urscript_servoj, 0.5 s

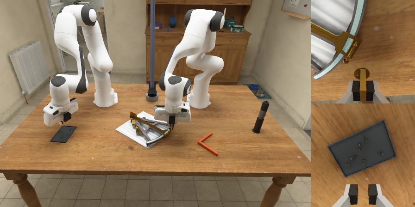R joints -54 7 34 149 -32 31 -52, 453 -506 112, -11 -18 -98, -86 50 0, 14. L joints 28 12 1 140 -1 28 -157, 485 121 121, 0 0 -100, 12 99 0, 7. Camera 1387 28 822, -85 0 -53, -1 100 1
servoj([-0.9388, 0.1219, 0.5931, 2.6052, -0.5524, 0.5467, -0.9021]) # right
rq_move(211) # right
servoj([0.4858, 0.2038, 0.0252, 2.4426, -0.0101, 0.4967, -2.7387]) # left
rq_move(234) # left

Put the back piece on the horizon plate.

servoj([-0.9390, 0.1218, 0.5923, 2.6062, -0.5548, 0.5445, -0.9004]) # right
servoj([0.6076, 0.3020, 0.1180, 2.3001, -0.0644, 0.5414, -2.5836]) # left
rq_move(243) # left
